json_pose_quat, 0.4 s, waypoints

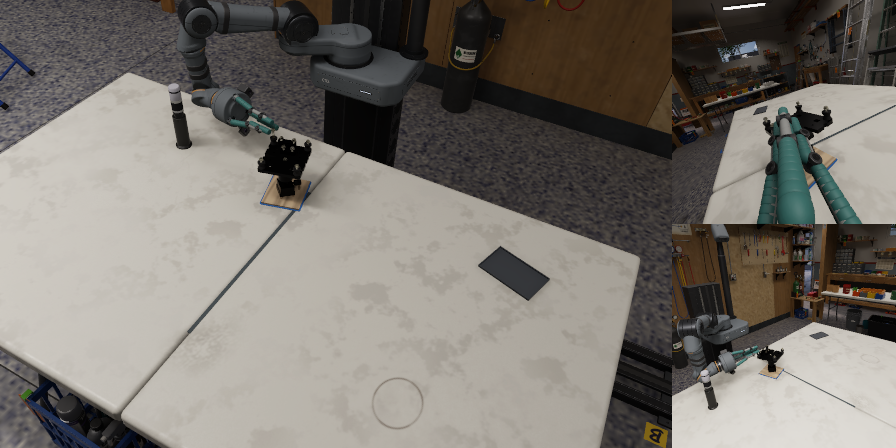R 456 -42 173, 32 94 14, 81 -34 48, 14. Base. Camera 1547 648 1098, -65 -29 -71, -44 90 4
{"arm": {"position": [0.456, -0.042, 0.173], "rotation": [0.274, -0.423, -0.503, -0.702], "gripper": 0.014}, "base": [0.000, 0.000, 0.000]}

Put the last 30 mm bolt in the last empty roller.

{"arm": {"position": [0.456, -0.042, 0.168], "gripper": 0.000}}
